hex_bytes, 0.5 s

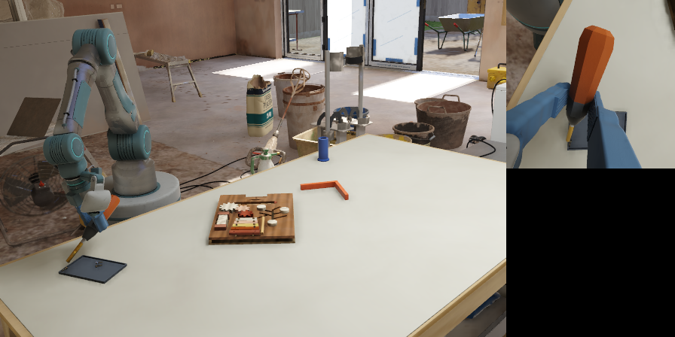R -448 629 1357, 18 96 21, 80 -2 -60, 33. Base. Camera 713, -2 34 94, 100 5 0

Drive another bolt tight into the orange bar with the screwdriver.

8117E58578367B07D0C85800800800
